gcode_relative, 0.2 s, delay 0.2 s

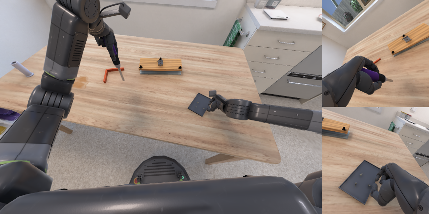R 422 -295 34, 16 27 -95, 84 -54 -2, 1, tips 17 35 106, 18 59 107, 7 43 74, -10 40 66, -21 39 60. L 563 171 277, -4 3 -100, -99 -12 4, 23, tips 16 -26 124, 23 -64 125, 6 -64 125, -10 -43 56, -22 -42 51. Base. Head -3 53. Camera 108 -6 556, 53 -3 -85, -6 -100 0

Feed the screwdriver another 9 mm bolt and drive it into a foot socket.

T1 G91 G1 X0.8 Y4.6 Z-12.6 A-0.5 B-0.7 C-1.9 S0.7
T2 G91 G1 X0.0 Y0.0 Z0.0 A0.0 B0.0 C0.0 S7.7
T2 M100 (thumb) -1.0 -0.1 -0.6
